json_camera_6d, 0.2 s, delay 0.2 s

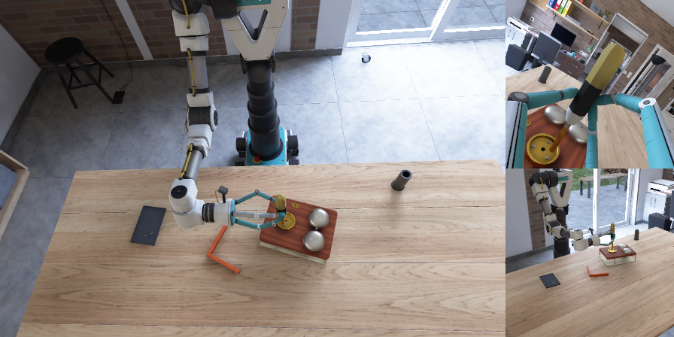R 87 130 881, 100 -2 -8, -2 86 -52, 19, tips 0 -25 198, 6 9 195, -6 9 196. Base. Camera 1808, -9 -49 -86
{"arm": {"position": [0.087, 0.130, 0.881], "rotation": [-0.081, -0.517, -0.852, -0.025, 0.856, -0.517], "gripper": 0.019, "thumb": [0.000, -0.025, 0.198], "index": [0.006, 0.009, 0.195], "middle": [-0.006, 0.009, 0.196]}, "base": [0.000, 0.000, 0.000]}

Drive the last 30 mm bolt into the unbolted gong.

{"arm": {"position": [0.087, 0.128, 0.876], "rotation": [-0.083, -0.515, -0.853, -0.024, 0.857, -0.515], "gripper": 0.017, "thumb": [0.000, 0.008, 0.186], "index": [-0.009, -0.015, 0.184], "middle": [0.013, -0.014, 0.183]}, "base": [0.000, 0.000, 0.000]}
